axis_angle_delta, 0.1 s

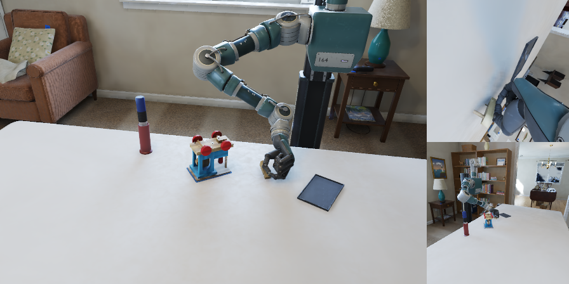R 504 -197 21, 71 -58 -40, 48 81 -34, 0, tips 17 40 106, 19 53 108, 7 45 63, -10 43 56, -22 41 51. Base. Camera 1397 -248 662, -85 -12 -51, -15 99 1

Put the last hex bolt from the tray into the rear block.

position: 0.0 0.0 0.0; thumb: 0.1 0.3 -0.1; index: 0.1 -0.4 -0.3; middle: 0.0 0.0 0.0; ring: 0.0 0.0 0.0; little: 0.0 0.0 0.0
base: 0.0 0.0 0.0
